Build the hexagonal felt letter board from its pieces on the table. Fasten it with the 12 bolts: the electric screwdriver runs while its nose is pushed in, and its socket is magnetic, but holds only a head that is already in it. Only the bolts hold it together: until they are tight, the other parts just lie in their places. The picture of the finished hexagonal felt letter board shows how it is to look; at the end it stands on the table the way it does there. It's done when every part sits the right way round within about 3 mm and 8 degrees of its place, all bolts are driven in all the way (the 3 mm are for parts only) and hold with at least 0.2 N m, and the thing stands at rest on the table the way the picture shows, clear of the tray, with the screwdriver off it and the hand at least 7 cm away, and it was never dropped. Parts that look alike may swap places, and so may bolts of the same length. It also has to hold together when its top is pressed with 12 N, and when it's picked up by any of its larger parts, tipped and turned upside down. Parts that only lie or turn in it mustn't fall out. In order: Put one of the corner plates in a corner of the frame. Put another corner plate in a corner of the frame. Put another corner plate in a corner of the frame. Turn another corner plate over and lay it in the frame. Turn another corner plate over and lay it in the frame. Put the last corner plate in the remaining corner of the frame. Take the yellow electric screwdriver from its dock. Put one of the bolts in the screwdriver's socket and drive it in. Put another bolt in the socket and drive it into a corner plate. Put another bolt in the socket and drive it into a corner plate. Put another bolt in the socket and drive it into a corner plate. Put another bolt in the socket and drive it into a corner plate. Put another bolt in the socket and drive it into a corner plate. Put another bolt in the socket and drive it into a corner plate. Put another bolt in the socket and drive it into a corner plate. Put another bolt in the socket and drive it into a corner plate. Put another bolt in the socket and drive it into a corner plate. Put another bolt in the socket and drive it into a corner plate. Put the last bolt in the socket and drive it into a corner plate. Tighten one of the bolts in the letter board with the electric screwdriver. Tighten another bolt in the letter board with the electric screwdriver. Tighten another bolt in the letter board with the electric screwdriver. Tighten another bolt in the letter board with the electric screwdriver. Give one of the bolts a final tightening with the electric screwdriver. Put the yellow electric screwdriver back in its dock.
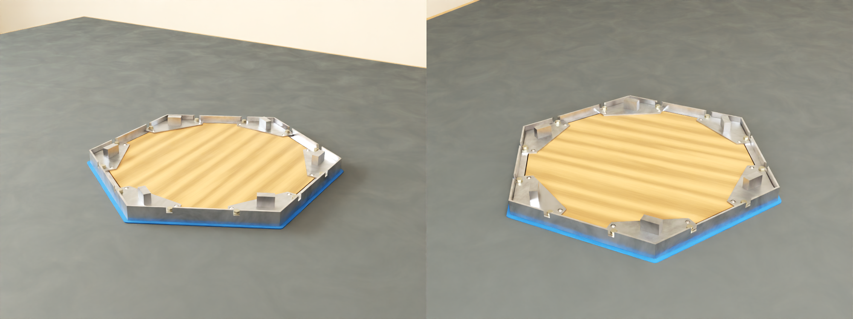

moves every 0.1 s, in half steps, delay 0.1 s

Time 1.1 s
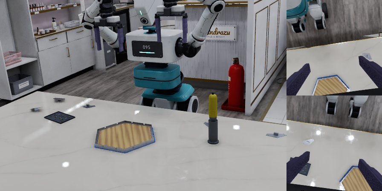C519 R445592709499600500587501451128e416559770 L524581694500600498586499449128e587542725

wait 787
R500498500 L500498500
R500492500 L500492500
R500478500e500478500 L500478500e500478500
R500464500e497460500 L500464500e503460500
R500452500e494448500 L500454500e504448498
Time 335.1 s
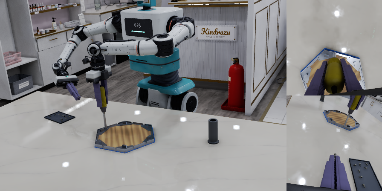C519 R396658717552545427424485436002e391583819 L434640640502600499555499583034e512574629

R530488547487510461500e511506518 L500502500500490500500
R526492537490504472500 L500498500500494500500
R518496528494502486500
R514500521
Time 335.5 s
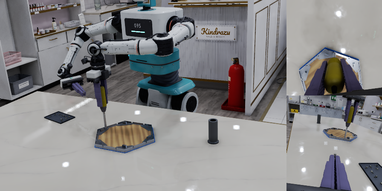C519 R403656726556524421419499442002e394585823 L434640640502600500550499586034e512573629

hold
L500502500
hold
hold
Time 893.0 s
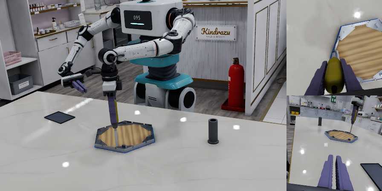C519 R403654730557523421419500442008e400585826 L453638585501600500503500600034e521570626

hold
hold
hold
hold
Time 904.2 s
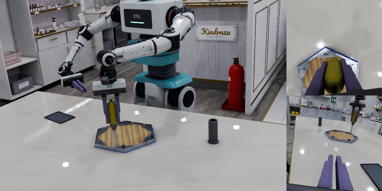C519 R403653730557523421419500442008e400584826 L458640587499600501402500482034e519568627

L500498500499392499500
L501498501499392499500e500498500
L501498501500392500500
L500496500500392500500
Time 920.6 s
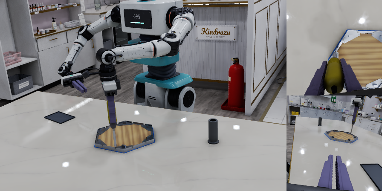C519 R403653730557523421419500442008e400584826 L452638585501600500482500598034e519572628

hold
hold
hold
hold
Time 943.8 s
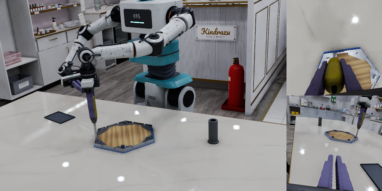C519 R403653730557523421419500442008e400584826 L428640608501600500501500600033e502573637

L499488499500500500490
L499486499500500500490
L499486499500500500490
L500492500500500500490
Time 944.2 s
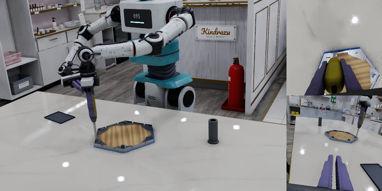C519 R403653730557523421419500442008e400584826 L428639608501600500501500600033e501572637

L500492500
hold
hold
hold
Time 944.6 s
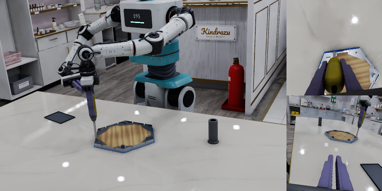C519 R403653730557523421419500442008e400584826 L428638608501600500501500600033e502572637

hold
hold
hold
hold
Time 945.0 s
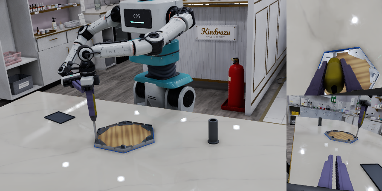C519 R403653730557523421419500442008e400584826 L428638608501600500501500600033e502572637

hold
hold
hold
hold
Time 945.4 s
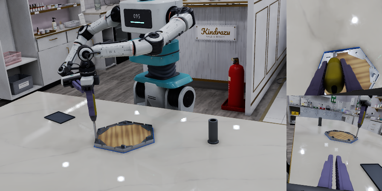C519 R403653730557523421419500442008e400584826 L428638608501600500501500600033e502572637

hold
hold
hold
hold
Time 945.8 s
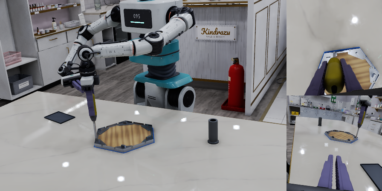C519 R403653730557523421419500442008e400584826 L428638608501600500501500600033e502572637

hold
hold
hold
hold
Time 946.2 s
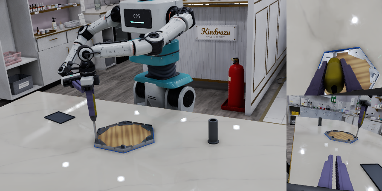C519 R403653730557523421419500442008e400584826 L428638608501600500501500600033e502572637

hold
hold
hold
hold
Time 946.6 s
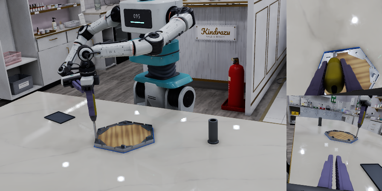C519 R403653730557523421419500442008e400584826 L428638608501600500501500600033e502572637

hold
hold
hold
hold
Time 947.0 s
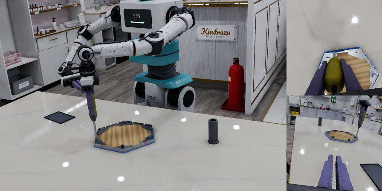C519 R403653730557523421419500442008e400584826 L428638608501600500501500600033e502572637

hold
hold
hold
hold
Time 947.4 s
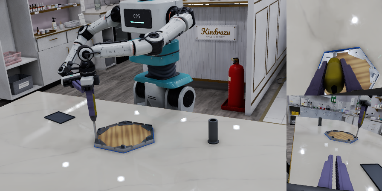C519 R403653730557523421419500442008e400584826 L428638608501600500501500600033e502572637

hold
hold
hold
hold
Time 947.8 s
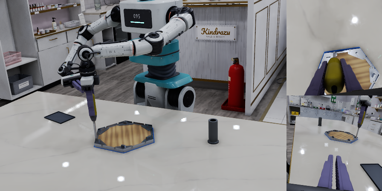C519 R403653730557523421419500442008e400584826 L428638608501600500501500600033e502572637

hold
hold
hold
hold
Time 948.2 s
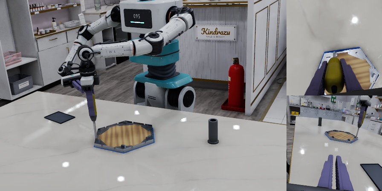C519 R403653730557523421419500442008e400584826 L428638608501600500501500600033e502572637

hold
hold
hold
hold
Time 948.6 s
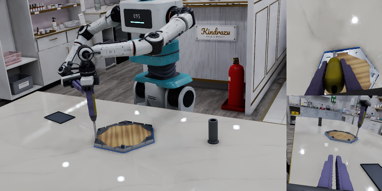C519 R403653730557523421419500442008e400584826 L428638608501600500501500600033e502572637

hold
hold
hold
hold
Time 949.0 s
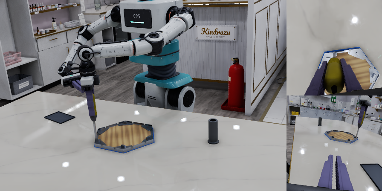C519 R403653730557523421419500442008e400584826 L428638608501600500501500600033e502572637

L500494500
L500484500
L507474498500502500500
L525466493500504500500
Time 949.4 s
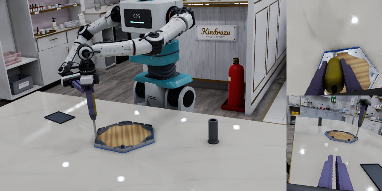C519 R403653730557523421419500442008e400584826 L428636608501600500501500600033e502571636

L550468489500506500500
L576480485500508500500e580502460
L593496482501508499500
L598504479501510499500
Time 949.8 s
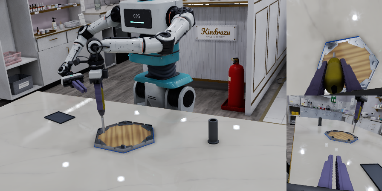C519 R403653730557523421419500442008e400584826 L441631605501600499506501600033e513571630

L598504479503510500500
L595502479501510499500
L595502476501510499500e586494489
L594504475501510499500
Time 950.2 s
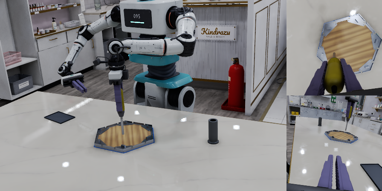C519 R403653730557523421419500442008e400584826 L462632600501600499514501599033e534573624

L588506475501508499500
L574514481501506499500
L556520486500506500500
L534520490
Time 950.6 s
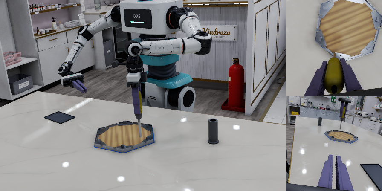C519 R403653730557523421419500442008e400584826 L479635595501600500519500598033e552572624

L515516495
hold
hold
hold
